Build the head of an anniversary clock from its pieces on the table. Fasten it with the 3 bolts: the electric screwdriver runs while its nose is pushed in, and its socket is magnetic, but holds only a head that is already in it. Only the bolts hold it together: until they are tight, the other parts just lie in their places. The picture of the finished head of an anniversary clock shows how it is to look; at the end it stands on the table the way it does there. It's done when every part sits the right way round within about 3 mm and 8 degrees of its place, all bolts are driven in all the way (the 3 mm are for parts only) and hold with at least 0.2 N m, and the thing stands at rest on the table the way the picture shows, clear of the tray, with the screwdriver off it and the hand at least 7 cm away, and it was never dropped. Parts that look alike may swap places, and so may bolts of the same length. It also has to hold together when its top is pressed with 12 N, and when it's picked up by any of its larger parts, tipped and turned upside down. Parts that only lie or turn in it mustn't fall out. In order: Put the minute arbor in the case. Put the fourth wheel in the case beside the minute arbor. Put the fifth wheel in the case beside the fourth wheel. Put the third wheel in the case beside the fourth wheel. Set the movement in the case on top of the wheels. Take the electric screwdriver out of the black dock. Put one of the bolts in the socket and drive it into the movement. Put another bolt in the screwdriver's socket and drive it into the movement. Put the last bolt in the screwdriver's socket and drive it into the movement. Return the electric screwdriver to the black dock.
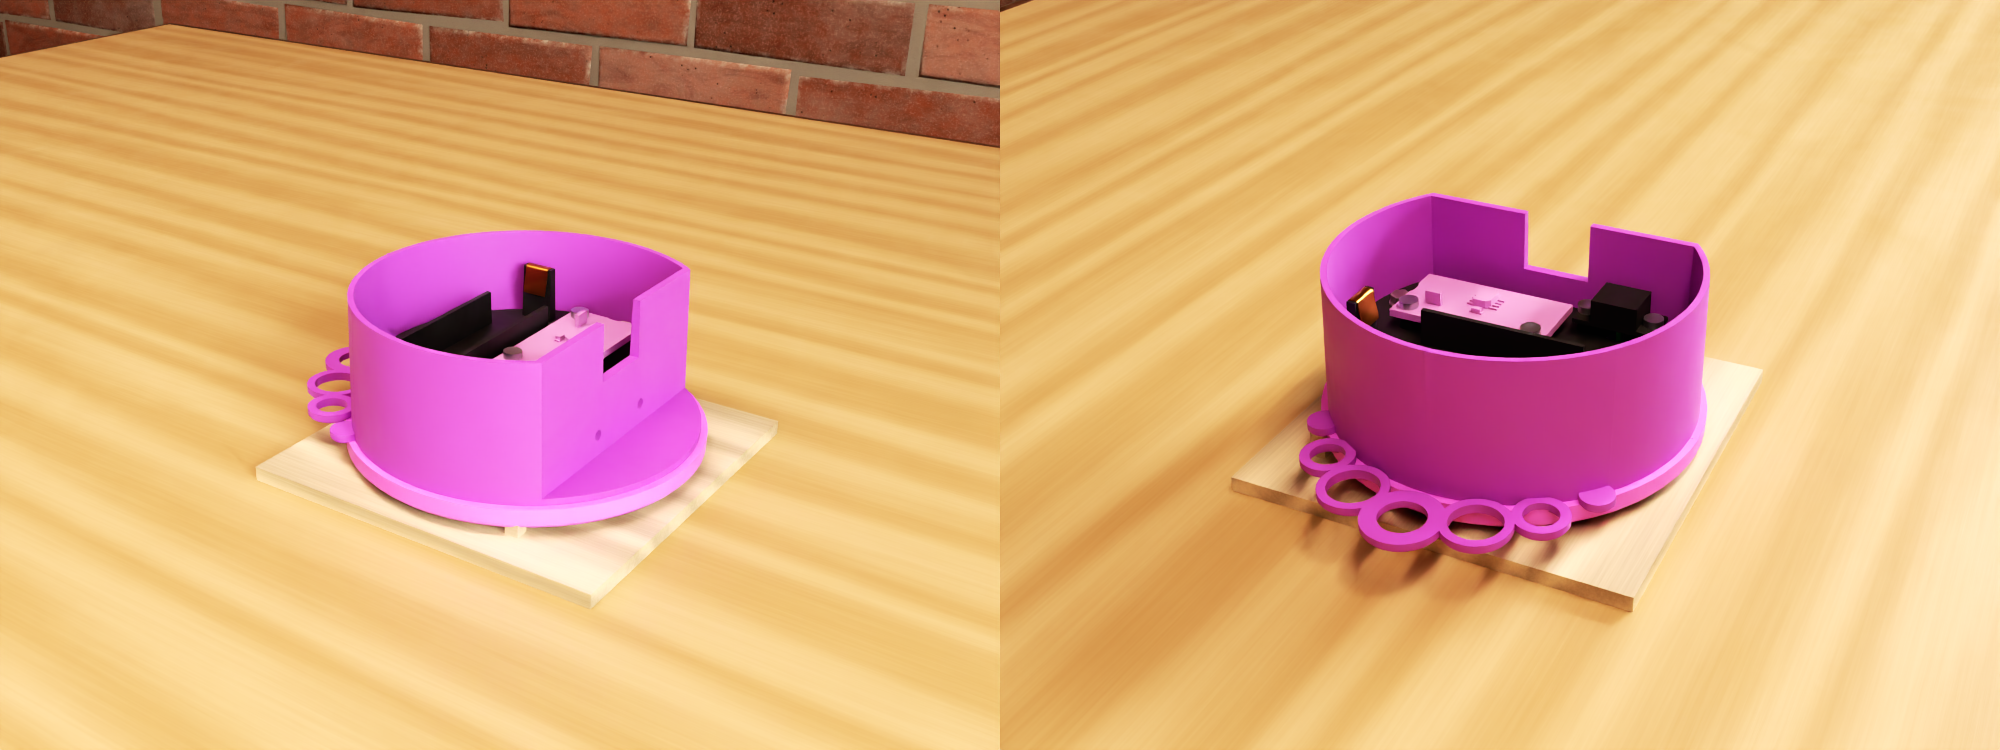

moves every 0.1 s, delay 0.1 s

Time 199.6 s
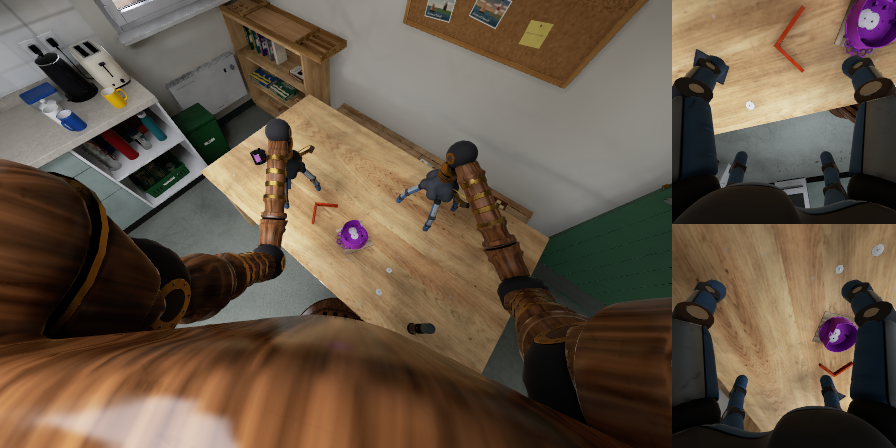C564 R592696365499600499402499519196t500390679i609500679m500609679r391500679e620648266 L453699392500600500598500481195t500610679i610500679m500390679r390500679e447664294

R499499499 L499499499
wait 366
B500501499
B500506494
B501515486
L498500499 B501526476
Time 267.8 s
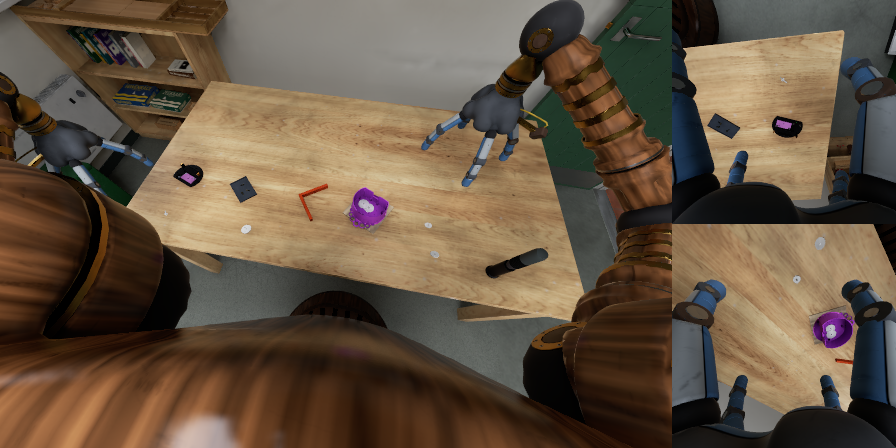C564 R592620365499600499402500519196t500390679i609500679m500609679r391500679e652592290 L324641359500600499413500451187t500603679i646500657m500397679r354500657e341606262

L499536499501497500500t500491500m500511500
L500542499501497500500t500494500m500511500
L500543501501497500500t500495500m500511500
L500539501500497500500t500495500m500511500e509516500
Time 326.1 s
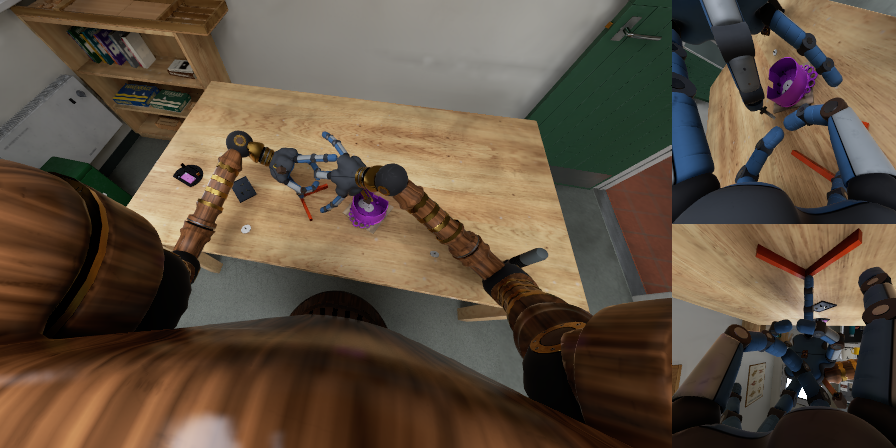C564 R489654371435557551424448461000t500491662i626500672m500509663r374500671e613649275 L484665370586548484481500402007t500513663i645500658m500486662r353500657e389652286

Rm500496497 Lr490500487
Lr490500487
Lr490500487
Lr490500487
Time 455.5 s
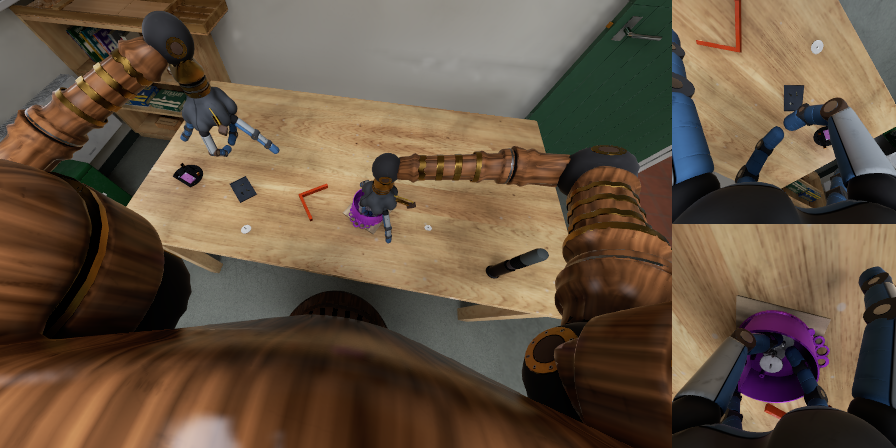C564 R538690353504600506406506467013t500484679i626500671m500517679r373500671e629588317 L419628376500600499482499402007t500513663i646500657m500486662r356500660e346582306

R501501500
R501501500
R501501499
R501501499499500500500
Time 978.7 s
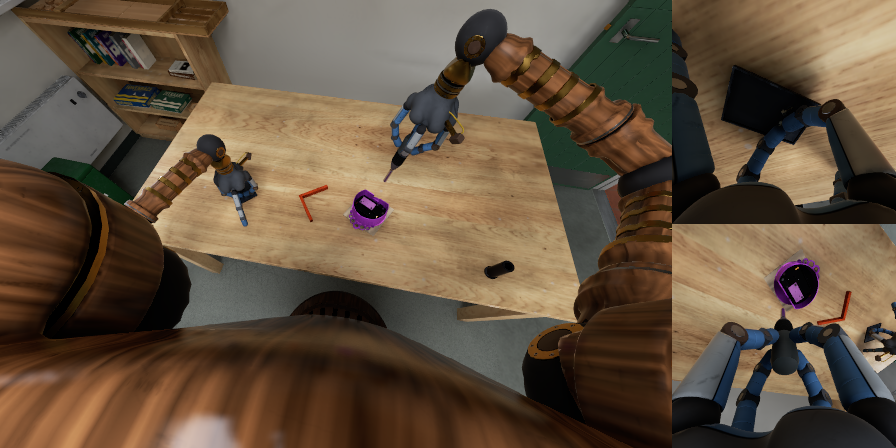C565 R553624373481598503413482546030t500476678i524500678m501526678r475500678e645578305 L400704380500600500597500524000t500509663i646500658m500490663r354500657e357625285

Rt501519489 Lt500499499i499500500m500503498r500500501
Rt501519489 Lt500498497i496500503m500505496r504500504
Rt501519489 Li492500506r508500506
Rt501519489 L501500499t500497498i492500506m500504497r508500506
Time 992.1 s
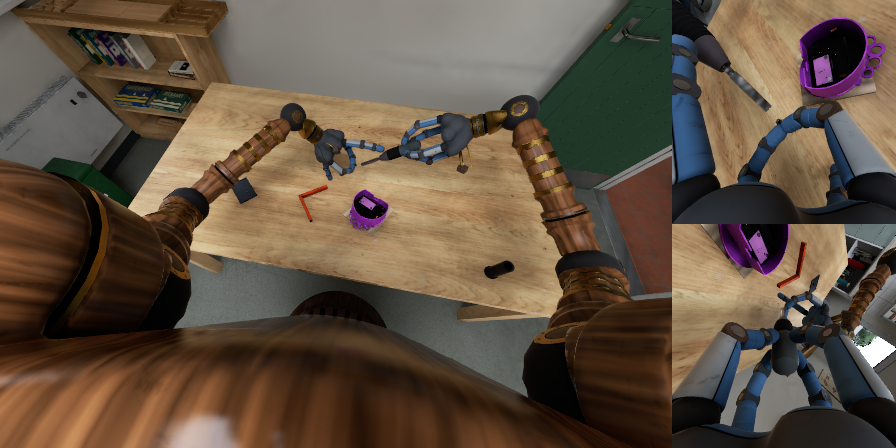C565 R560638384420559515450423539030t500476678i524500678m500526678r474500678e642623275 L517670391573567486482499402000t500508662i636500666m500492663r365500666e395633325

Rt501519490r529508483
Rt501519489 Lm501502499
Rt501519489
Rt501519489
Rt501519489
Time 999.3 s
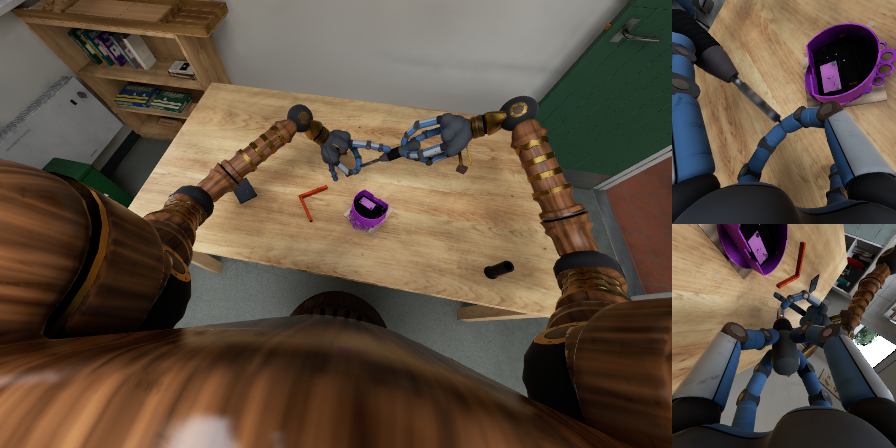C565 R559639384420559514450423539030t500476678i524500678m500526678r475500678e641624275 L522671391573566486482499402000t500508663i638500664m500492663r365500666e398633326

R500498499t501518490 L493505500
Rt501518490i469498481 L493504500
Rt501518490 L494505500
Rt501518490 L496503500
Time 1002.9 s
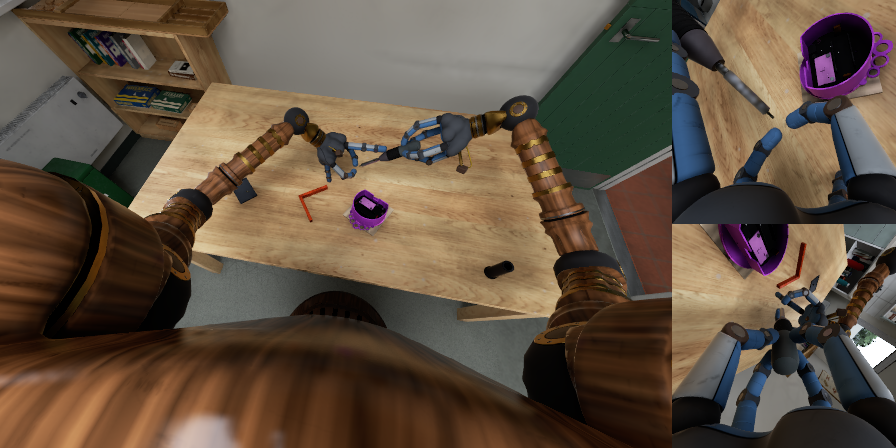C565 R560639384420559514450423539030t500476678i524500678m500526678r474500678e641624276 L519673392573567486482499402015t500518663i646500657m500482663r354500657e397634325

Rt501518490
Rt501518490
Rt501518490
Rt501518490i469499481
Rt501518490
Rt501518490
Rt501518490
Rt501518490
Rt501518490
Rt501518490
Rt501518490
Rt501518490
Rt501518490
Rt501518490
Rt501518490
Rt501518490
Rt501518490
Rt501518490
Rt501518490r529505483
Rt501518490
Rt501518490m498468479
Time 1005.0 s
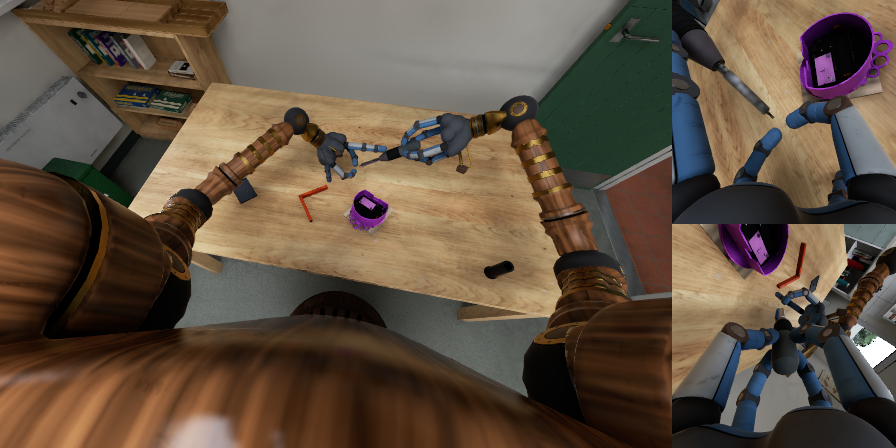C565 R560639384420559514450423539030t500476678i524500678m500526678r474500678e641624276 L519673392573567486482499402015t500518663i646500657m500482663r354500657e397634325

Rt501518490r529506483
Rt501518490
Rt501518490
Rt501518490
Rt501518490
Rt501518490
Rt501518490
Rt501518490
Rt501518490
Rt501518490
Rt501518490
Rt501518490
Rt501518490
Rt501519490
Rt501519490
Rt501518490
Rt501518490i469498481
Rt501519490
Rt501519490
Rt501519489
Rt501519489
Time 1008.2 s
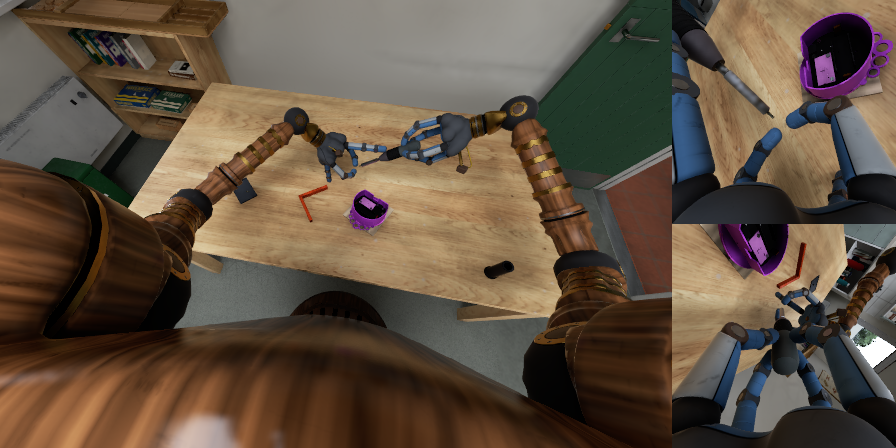C565 R560639384420559514450423539030t500476678i524500678m500526678r474500678e641624276 L519673392573567486482499402015t500518663i646500657m500482663r354500657e397634325

Rt501518490
Rt501519490
Rt501519490
Rt501519489
Rt501519489
Rt501519489
Rt501519490
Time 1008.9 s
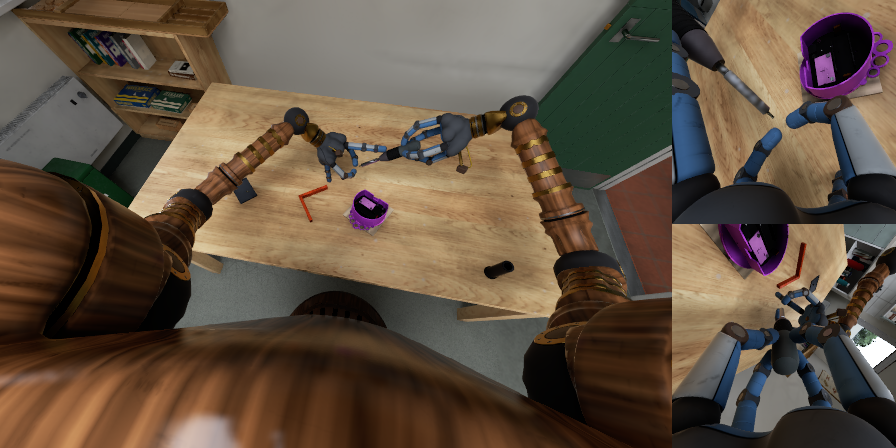C565 R560639384420559514450423539030t500476678i524500678m500526678r474500678e641624276 L519673392573567486482499402015t500518663i646500657m500482663r354500657e397634325

Rt501519490
Rt501519490
Rt501519489i469499481
Rt501519489
Rt501519489
Rt501519490
Rt501519490
Rt501519490
Rt501519489
Rt501519489
Rt501519489
Rt501519490
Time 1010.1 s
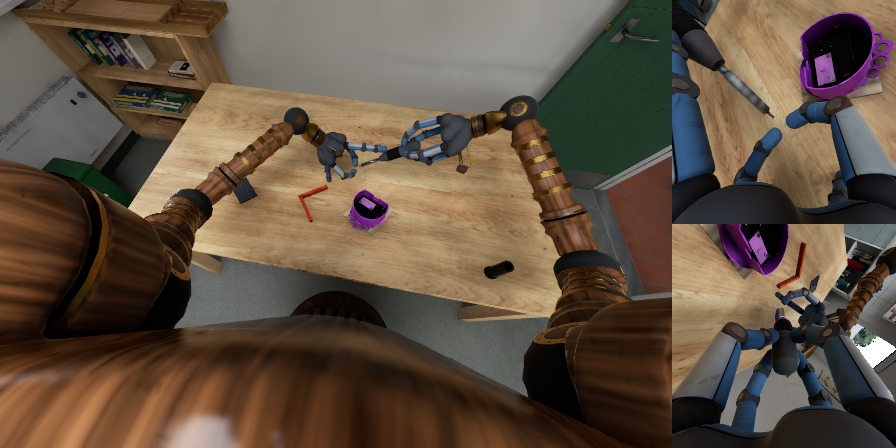C565 R560639384420559514450423539030t500476678i524500678m500526678r474500678e641624276 L519673392573567486482499402015t500518663i646500657m500482663r354500657e397634325

Rt501519490
Rt501519489
Rt501519489
Rt501519489
Rt501519490
Rt501519490m499468479
Rt501519489
Rt501519489
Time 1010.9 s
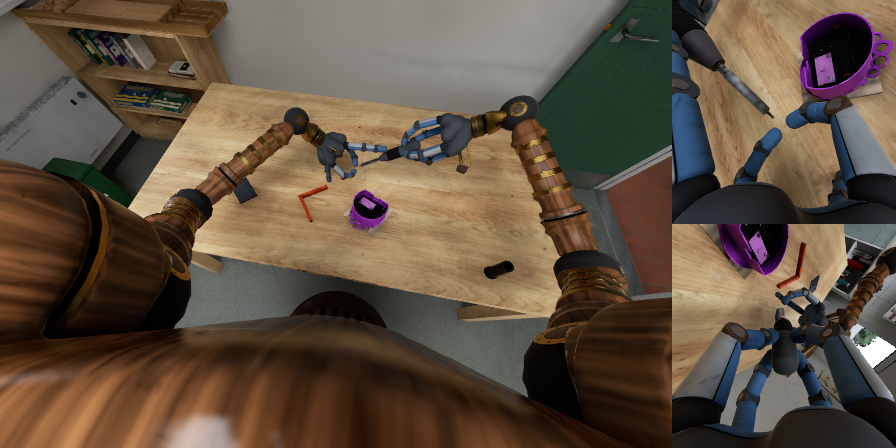C565 R560639384420559514450423539030t500476678i524500678m500526678r475500678e641624276 L519673392573567486482499402015t500518663i646500657m500482663r354500657e397634325

Rt501519489r529505483
Rt501519490m498468479
Rt501519490
Rt501519489
Rt501519489
Rt501519489
Rt501519489
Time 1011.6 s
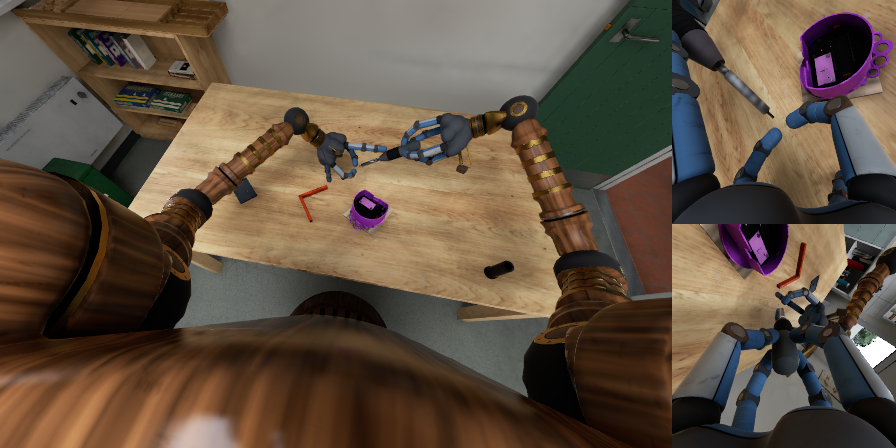C565 R560639384420559514450423539030t500476678i524500678m500526678r475500678e641624276 L519673392573567486482499402015t500518663i646500657m500482663r354500657e397634325

Rt502519489
Rt502519490
Rt502519490
Rt502519489
Rt502519489
Rt502519489
Rt502519489
Rt502519489
Rt502519489
Rt502519489
Rt502519489
Rt502519490
Rt502519490
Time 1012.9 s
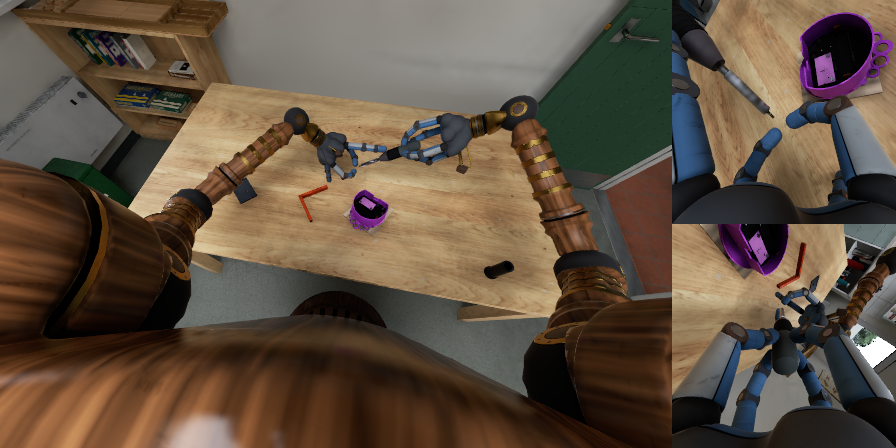C565 R560639384420559514450423539030t500476678i524500678m500526678r475500678e641624276 L519673392573567486482499402015t500518663i646500657m500482663r354500657e397634325

Rt502519489
Rt502519489
Rt502519489
Rt502519489
Rt502519489
Rt502519489
Rt502519489
Rt502519489
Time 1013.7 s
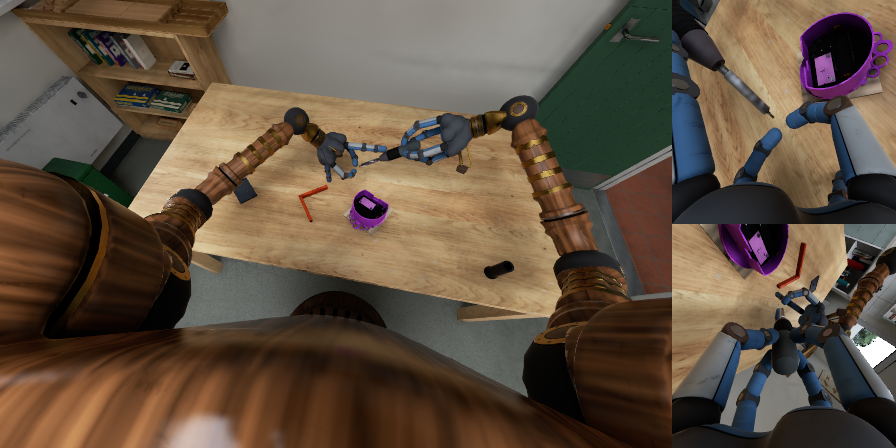C565 R560639384420559514450423539030t500476678i524500678m500526678r475500678e641624276 L519673392573567486482499402015t500518663i646500657m500482663r354500657e397634325

Rt502519489
Rt502519489
Rt502519489
Rt502519489
Rt502519489
Rt502519489
Rt502519489
Rt502519489
Rt502519489
Rt502519489
Rt502519489
Rt502519489
Rt502519489
Rt502519489
Rt502519489
Rt502519489
Rt502519489
Rt502519489
Rt502519489
Rt502519489
Rt502519489
Rt502519489
Rt502519489
Rt502519489
Rt502519489
Rt502519489 L499500499
Rt502519490 L497502499
Rt502519490 L494504500
Rt502519489 L490505501
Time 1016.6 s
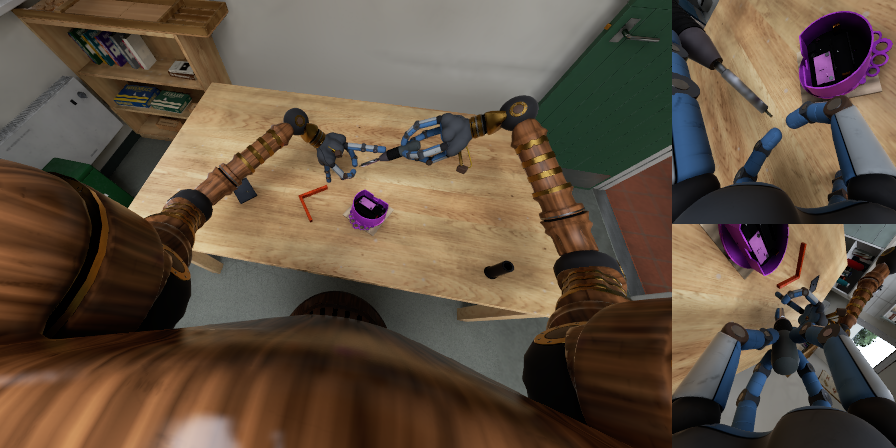C565 R560639384420559514450423539030t500476678i524500678m500526678r475500678e641624276 L518675392573567486482499402015t500518663i646500657m500482663r354500657e397635324

Rt502519489 L487504500500500501500
Rt502519489 L485501498501499503500e491496499
Rt502519489 L485498493503498506500
Rt502519489 L485495488506497510500
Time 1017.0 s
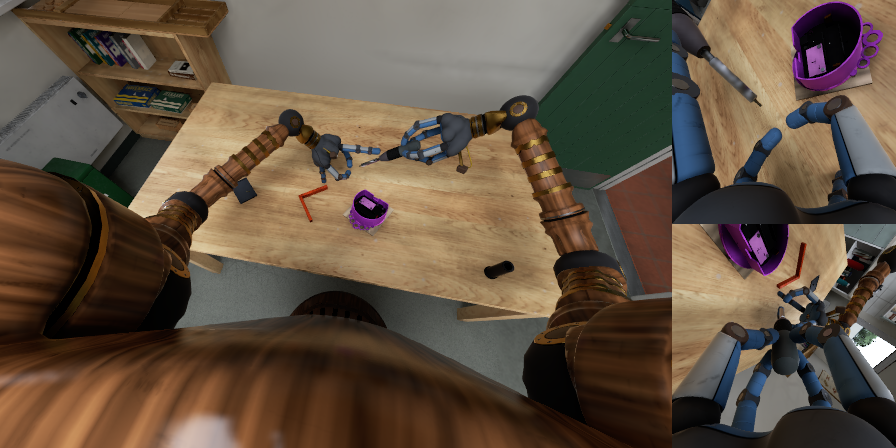C565 R560639384420559514450423539030t500476678i524500678m500526678r475500678e641624276 L513676392571569487483500401016t500518663i646500657m500482663r354500657e394634322

R498494498500500499500t502519489 L487494481508495515500
R496489497499500495500t502519489e507485509 L488493475510493519500
R490483494498500489500t502519489 L488494471512492522500
R481478492497500482500t502519490 L488497468513491524500
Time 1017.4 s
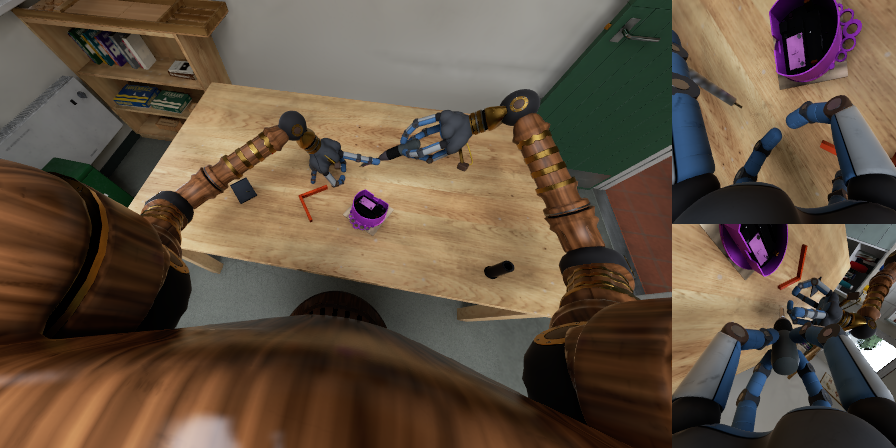C565 R558635383426566513444428541030t500476678i524500678m500526678r475500678e644617279 L506674382549587506492512401016t500518663i646500657m500482663r354500657e385629321

R470479489496500477500t502519490 L488499467514491524500
R462484487496500475500t502519489 L487500469515491523500e509488519
R457491484496500474500t502519489 L488504472514491521500
R454495483496500474500t502519489e475445560 L490510476512492517500
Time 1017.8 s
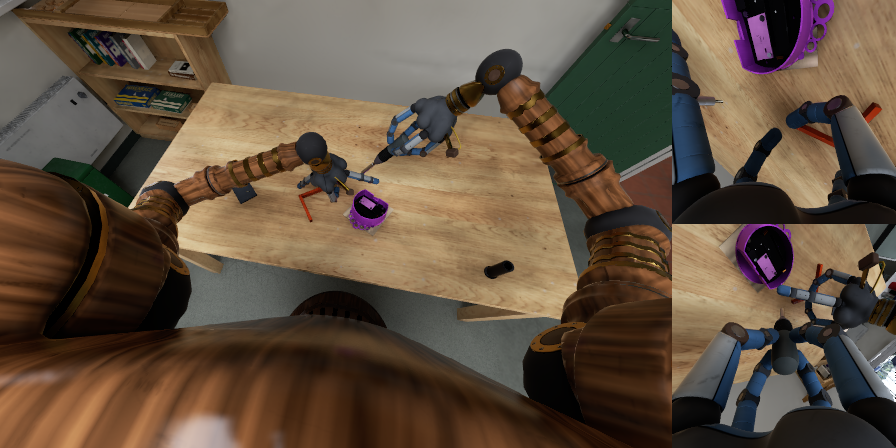C564 R544630378455589508422456544030t500476678i524500678m500526678r475500678e644596298 L499675370517594531499532405016t500518663i646500657m500482663r354500657e387625327

R455499484495499474500t502519489 L493515481510494513500
R459503485495499476500t502519489 L495516486507496510500
R467506488497500480500t502519489 L498515491503498506500e511501505
R479506492498500486500t502519489 L499513496501499503500
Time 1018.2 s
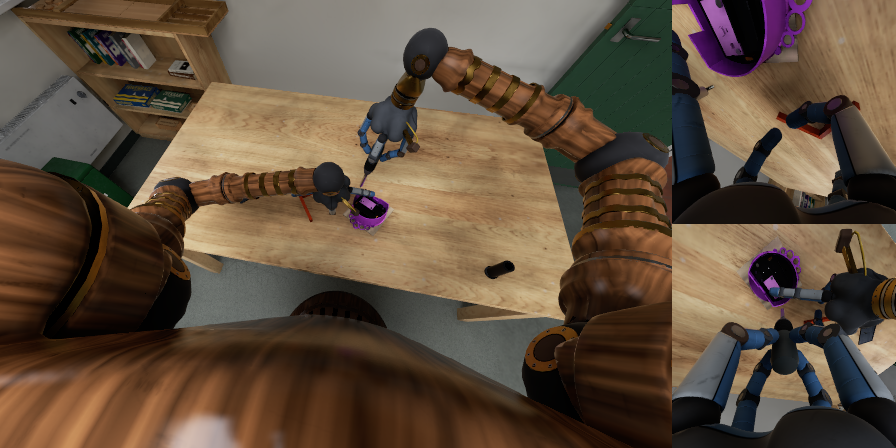C565 R529632372486599502412487546030t500476678i524500678m500526678r475500678e631580317 L497680365502591542500542409016t500518663i646500657m500482663r354500657e392627329

R490504495499500493500t502519489r529504483 L500509498
Rt502519489
R501499498500500500500t502519489
Rt502519489
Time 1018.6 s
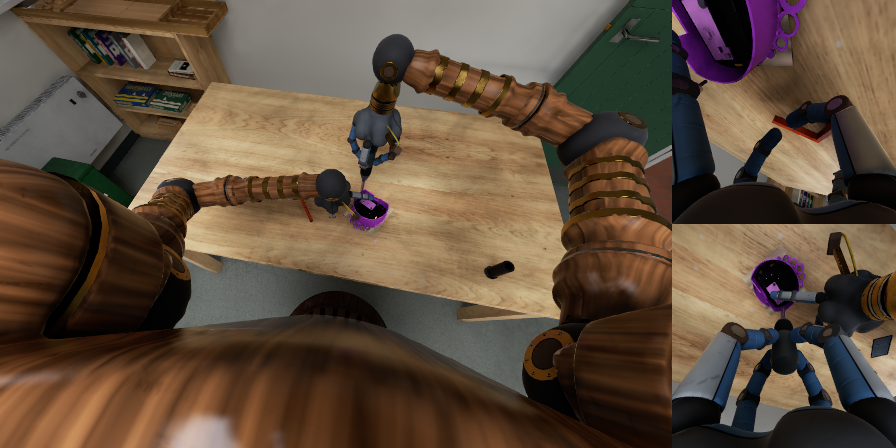C565 R526634370496600500411496546030t500476678i524500678m500526678r474500678e621575325 L496684364500591542499542409016t500518663i646500657m500482663r354500657e393627329

Rt502519489
Rt502519489
Rt502519489
Rt502519489
Rt502519489
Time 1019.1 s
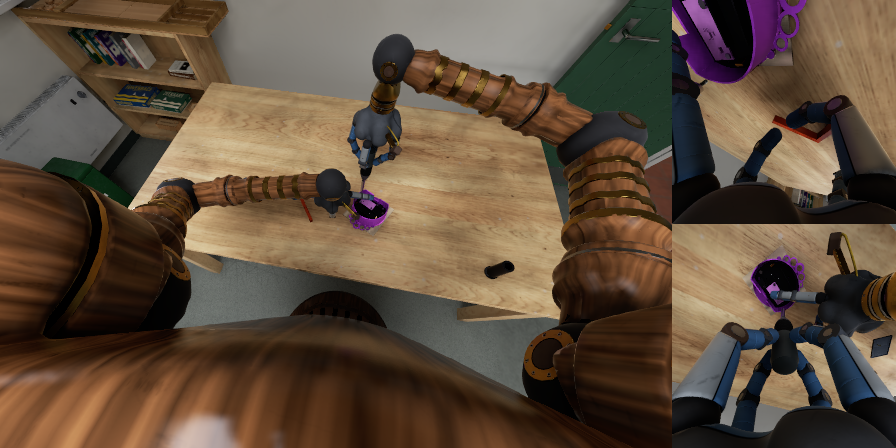C565 R525634370496600500411496546030t500476678i524500678m500526678r474500678e621575325 L496684364500591542499542409016t500518663i646500657m500482663r354500657e393627329

Rt502519489
Rt502519489
Rt502519489
Rt502519489
Rt502519489
Rt502519489
Rt502519489
Rt502519489
Rt502519489
Rt502519489
Rt502519489
Rt502519489
Rt502519489
Rt502519489
Rt502519489
Rt502519489
Rt502519489
Rt502519489
Rt502519489
Rt502519489
Rt502519489
Rt502519489
Rt502519489
Rt502519489
Rt502519489
Rt502519489
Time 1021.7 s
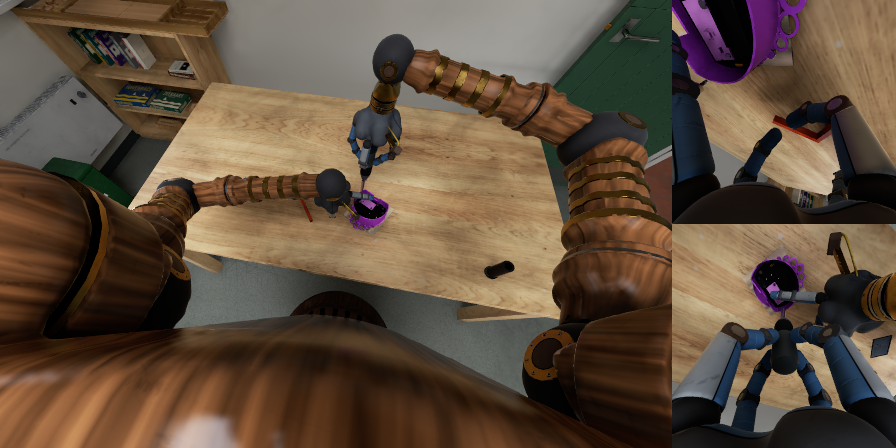C565 R525634370496600500411496546030t500476678i524500678m500526678r474500678e621575325 L496684364500591542499542409016t500518663i646500657m500482663r354500657e393627329

Rt502519489
Rt502519489m498469480
Rt502519489
Rt502519489
Rt502519489
Rt502519489
Rt502519489r529503483
Rt502519489
Rt502519489
Rt502519489r529504483
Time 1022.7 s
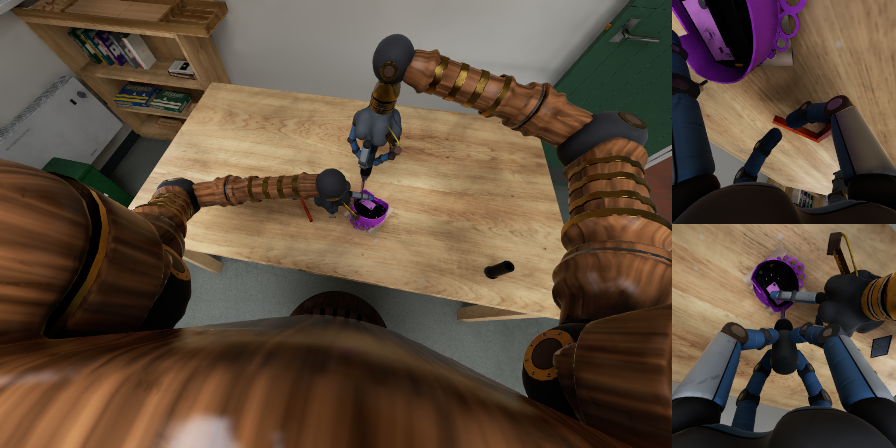C565 R525634370496600500411496546030t500476678i524500678m500526678r474500678e621575325 L496684364500591542499542409016t500518663i646500657m500482663r354500657e393627329

Rt502519489m499469480
Rt502519489
Rt502519489
Rt502519489
Rt502519489
Rt502519489
Rt502519489
Rt502519489
Rt502519489
Rt502519489
Rt502519489
Rt502519489
Rt502519489
Rt502519489
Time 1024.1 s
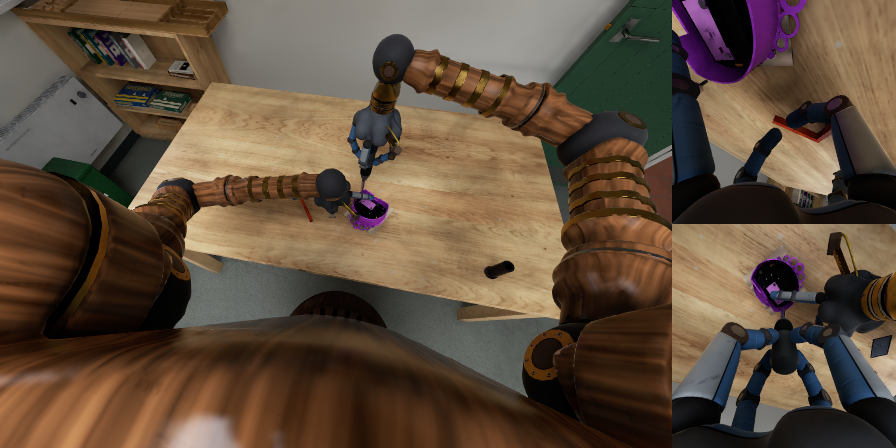C565 R525634370496600500411496546030t500476678i524500678m500526678r474500678e621575325 L496684364500591542499542409016t500518663i646500657m500482663r354500657e393627329

Rt502519489
Rt502519489
Rt502519489
R500499499500500499500t502519489 L500502499
R500502498t502519489 L500506499
R499506498t502519489 L500509499
R499509498500500499500t502519489 L501511499
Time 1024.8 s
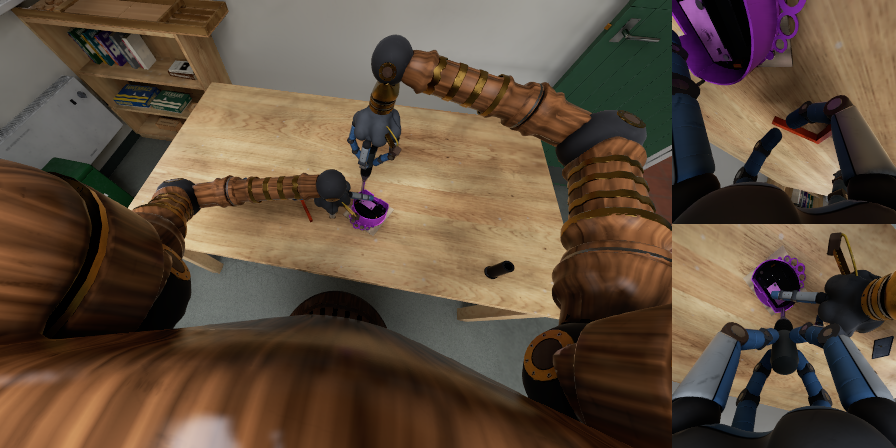C565 R526635370497600500411497546030t500476678i524500678m500526678r474500678e621575326 L496685364500591542499542409016t500518663i646500657m500482663r354500657e393628328

R500510499t502519489 L501511499
R500510499t502519489 L500509499
R500510499t502519489 L500506499
R500510498t502519489
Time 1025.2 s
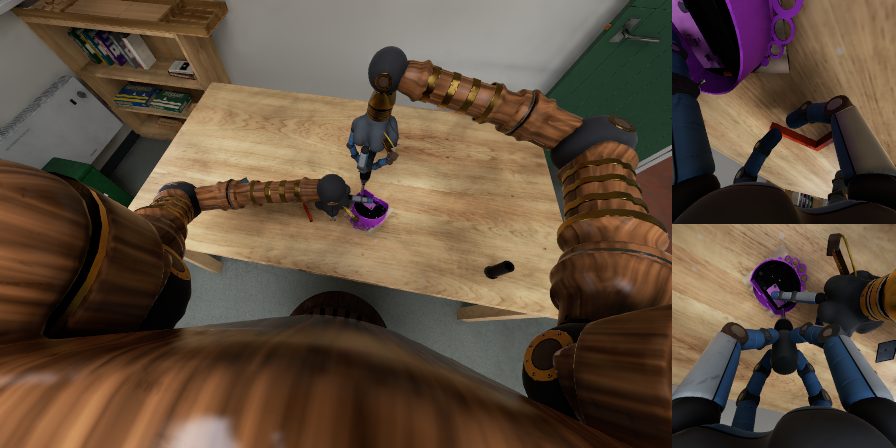C565 R525641370498600500411498546030t500476678i524500678m500526678r474500678e620579325 L496690364500591542499542409016t500518663i646500657m500482663r354500657e393630327

R500508498t502519489e500503499
R500504499t502519489
R500501499t502519489
Rt502519489
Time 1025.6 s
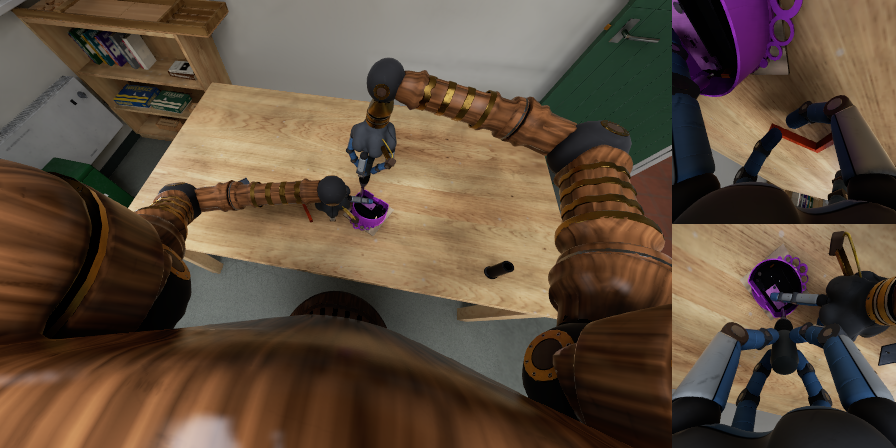C565 R525645370498600500411498546030t500476678i524500678m500526678r474500678e620581325 L496691364500591542499542409016t500518663i646500657m500482663r354500657e393630327

Rt502520489
Rt502520489
Rt502519489
Rt502520489
Rt502520489
Rt502520489
Rt502520489
Rt502520489
Rt502520489
Rt502520489
Rt502520489
Rt502520489
Rt502520489
Rt502520489m499469481
Rt502520489
Rt502520489
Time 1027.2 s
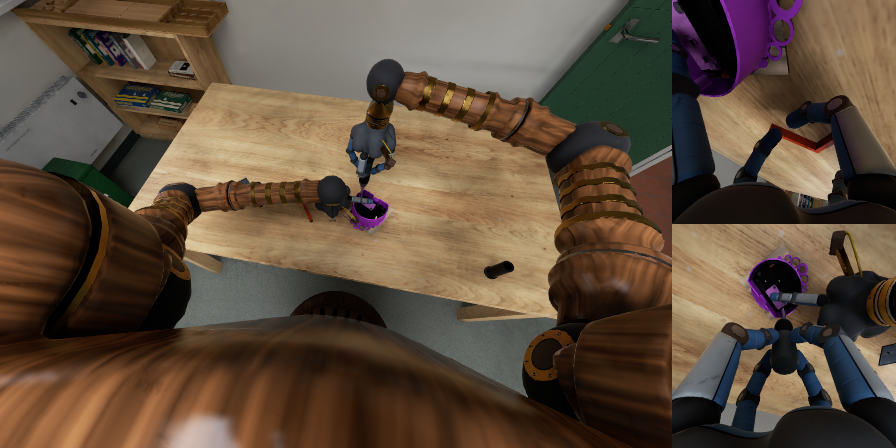C565 R525645370498600500411498546030t500476678i524500678m500526678r474500678e620581325 L496691364500591542499542409016t500518663i646500657m500482663r354500657e393630327

Rt502520488
Rt502520488
Rt502520489
Rt502520489
Rt502520489
Rt502520489
Rt502520489
Rt502520489
Rt502520488
Rt502520488
Rt502520489
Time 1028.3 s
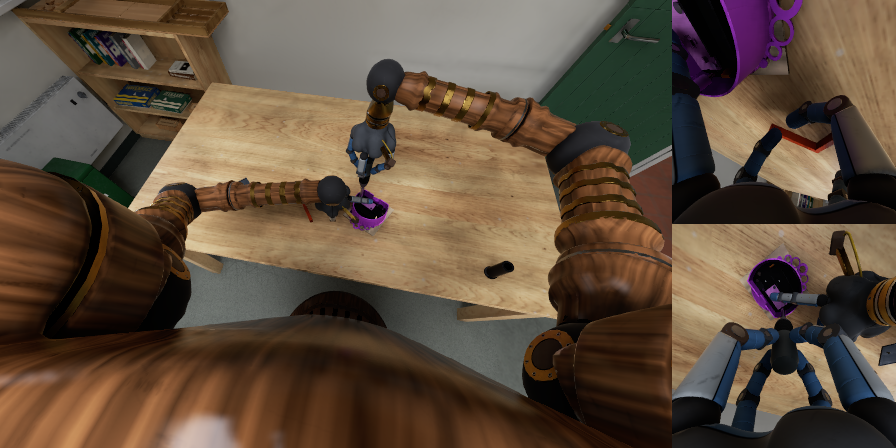C565 R525645370498600500411498546030t500476678i524500678m500526678r474500678e620581325 L496691364500591542499542409016t500518663i646500657m500482663r354500657e393630327

Rt502520489
Rt502520489
Rt502520488
Rt502520488
Rt502520488
Rt502520489
Rt502520489
Rt502520488
Rt502520488
Rt502520488
Rt502520488
Rt502520489
Rt502520489
Rt502520488
Rt502520488
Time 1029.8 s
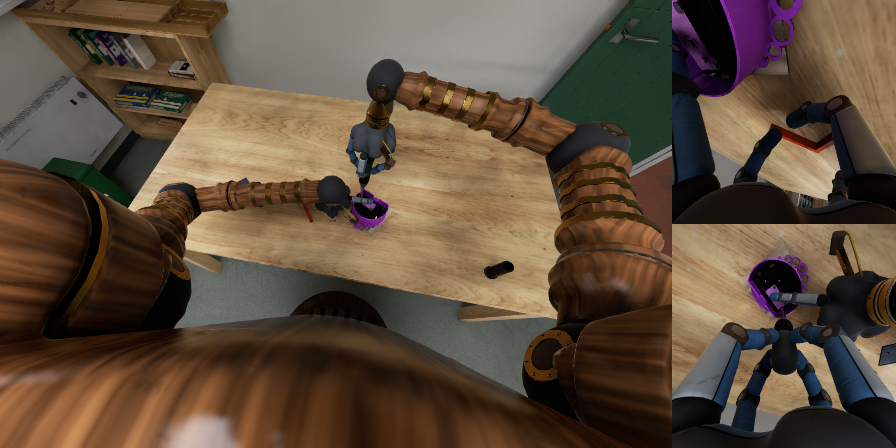C565 R525645370498600500411498546030t500476678i524500678m500526678r474500678e620581325 L497691364500591542499542409016t500518663i646500657m500482663r354500657e393630327

Rt502520488
Rt502520488
R501499499t502520488
Rt502520488
R500500499t502520488
R500500498t502520489
R500501498t502520489
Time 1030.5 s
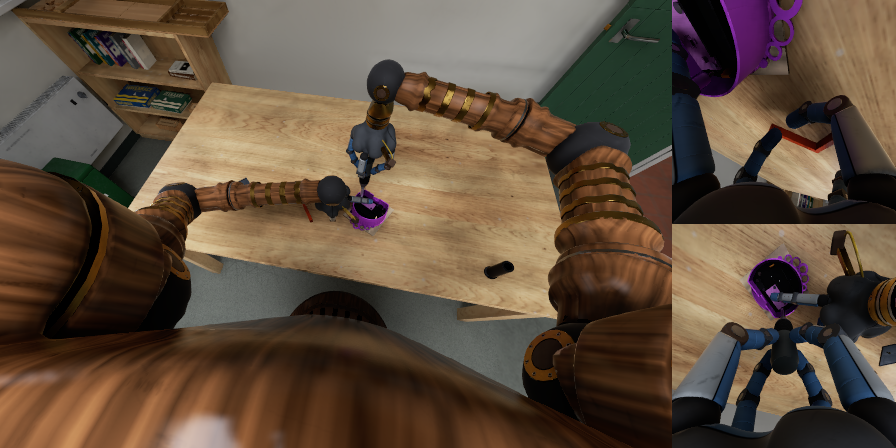C565 R525646370498600500411498546030t500476678i524500678m500526678r474500678e620581325 L496691364500591542499542409016t500518663i646500657m500482663r354500657e393630327

R500501499t502520488
R500500499t502520488
R500500499t502520488
R500500499t502520488
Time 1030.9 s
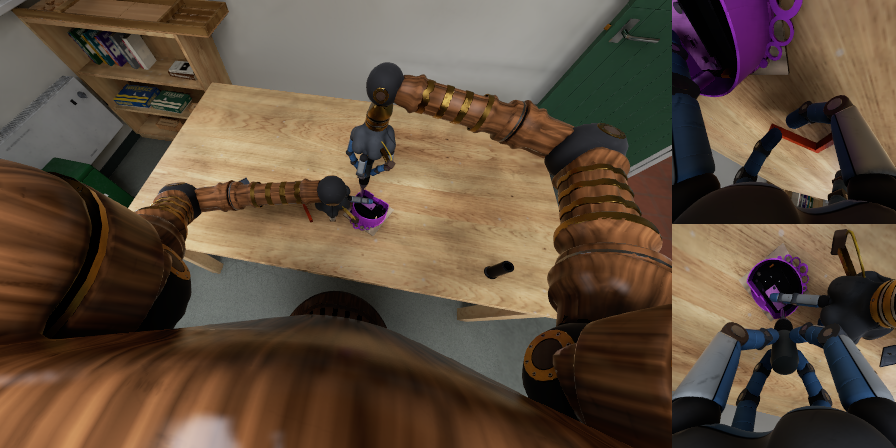C565 R525647370498600500411498546030t500476678i524500678m500526678r474500678e620582325 L496691364500591542499542409016t500518663i646500657m500482663r354500657e393630327

R500500499t502520488
R500500499t502520488
Rt502520488
Rt502520488
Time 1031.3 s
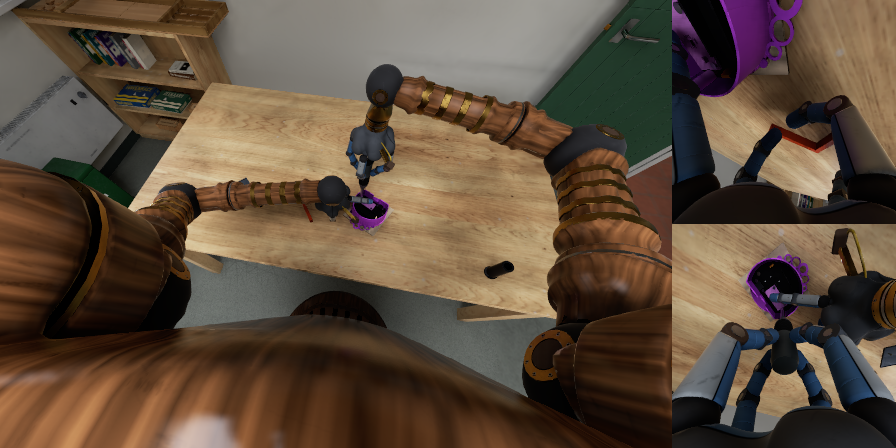C565 R525648370498600500411498546030t500476678i524500678m500526678r474500678e620582325 L497691364500591542499542409016t500518663i646500657m500482663r354500657e393630327

Rt502520489
Rt502520489
Rt502520488
Rt502520488
Rt502520488m500470481
Rt502520488
Rt502520488
R500499498t502520489
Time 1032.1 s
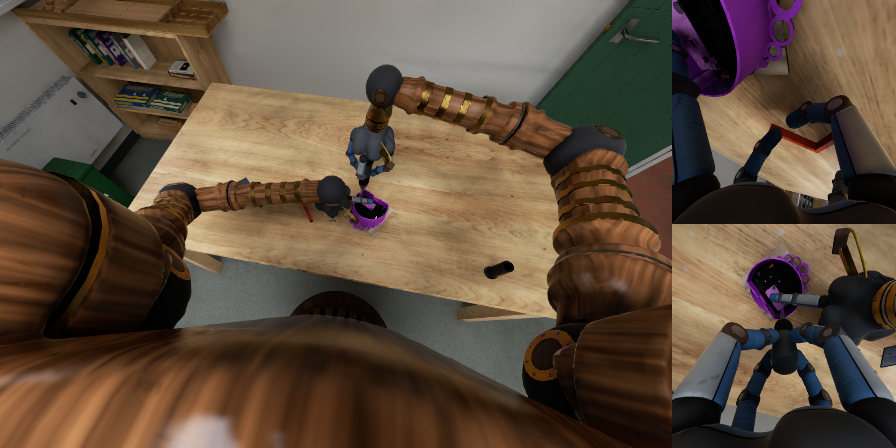C565 R525648370498600500411498546030t500476678i524500678m501526678r475500678e620582325 L497691364500591542499542409016t500518663i646500657m500482663r354500657e393630327

R500501498t502520489
R501503499t502520488i469500481m499469481r529503483
R501504499t502520488
R500506499t502520488
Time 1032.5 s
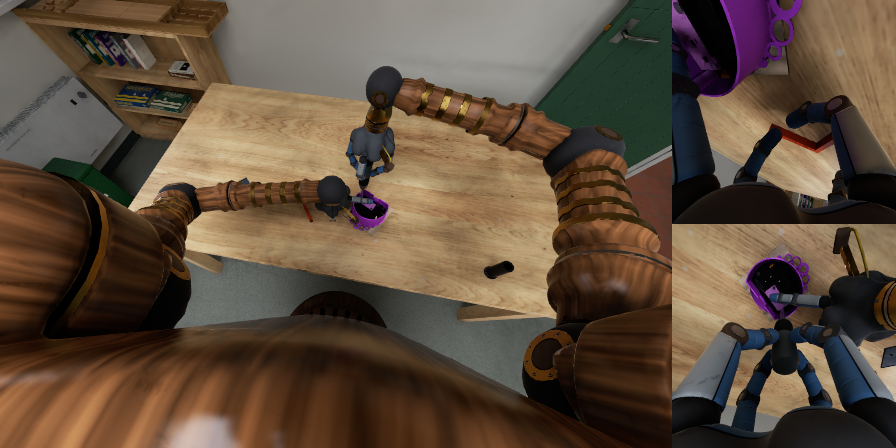C565 R525649370498600500411498546030t500476678i524500678m501526678r475500678e620583325 L497691365500591542499542409016t500518663i646500657m500482663r354500657e393630327

R500504499t502520489
Rt502519489
R501503498t502519489
R501504498t502519489
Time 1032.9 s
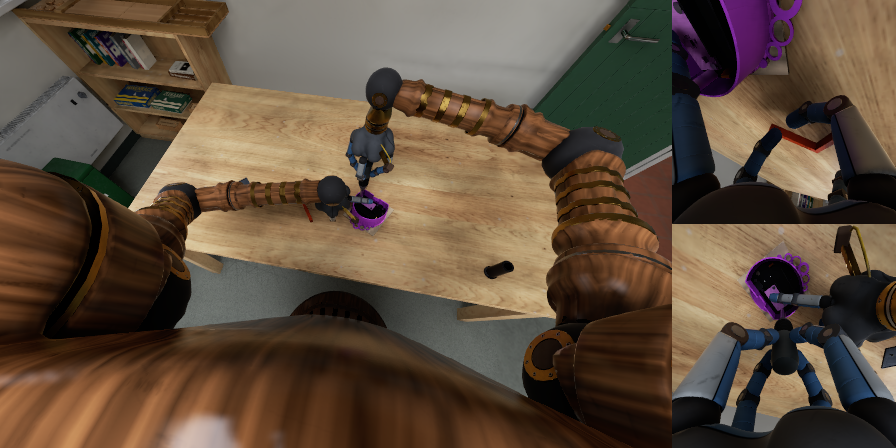C564 R525649370498600500411498546030t500476678i524500678m500526678r475500678e620583325 L497691365500591542499542409016t500518663i646500657m500482663r354500657e393630327

Rt502519489
Rt502520489
R500504498t502520489
Rt502519489
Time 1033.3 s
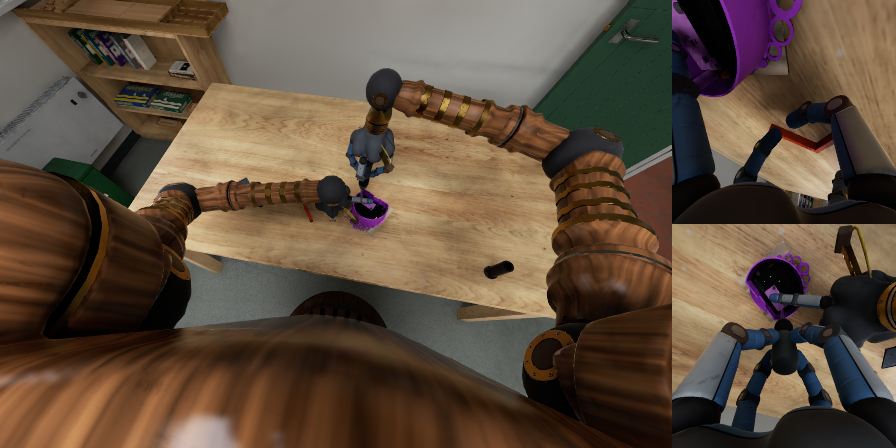C564 R525650370498600500411498546030t500477678i524500678m500526678r475500678e620584325 L497691365500591542499542409016t500518663i646500657m500482663r354500657e393630327

R500504498t502519488
Rt502519489
Rt502519489
R501504499t502519489
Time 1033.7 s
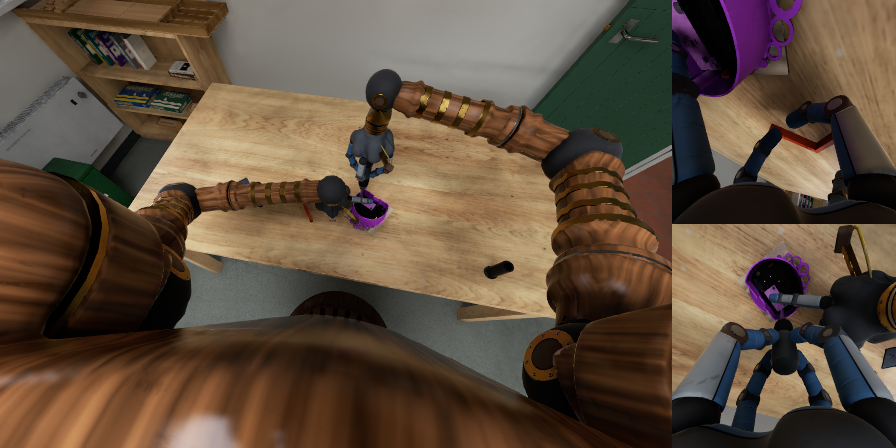C564 R525650370498600500411498546030t500476678i524500678m500526678r475500678e620584325 L497691365500591542499542409016t500518663i646500657m500482663r354500657e393630327

Rt502519489
R500504498t502519489i470500482
R500504498t502519489
Rt502519489
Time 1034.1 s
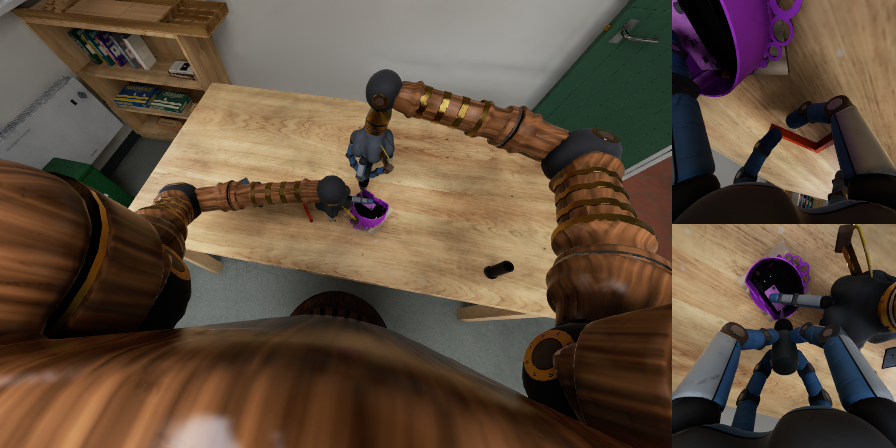C564 R525650370498600500411498546030t500476678i524500678m500526678r475500678e620584325 L497691365500591542499542409016t500518663i646500657m500482663r354500657e393630327

R501504498t502519489
Rt502519489i469500481
R500504498t502519489
Rt502519489
